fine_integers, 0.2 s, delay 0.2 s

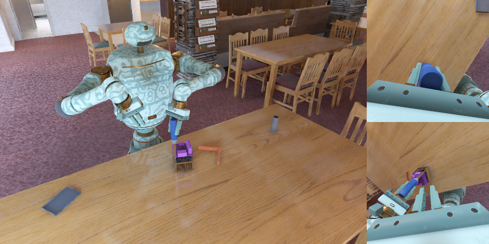R 499 -193 355, 1 43 -90, -34 -85 -40, 13. L 500 -33 262, 13 -33 -94, -94 -35 -1, 32. Base. Camera 1409 -492 930, -74 42 -52, 50 86 -2
49927,-19261,35516,-26651,4699,979,1270,50020,-3326,26189,23891,-16628,4355,3199,0,0,0

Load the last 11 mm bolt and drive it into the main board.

50004,-19257,35496,-26651,4699,987,1270,50053,-3320,25543,23912,-16656,4261,8,1,-4,0
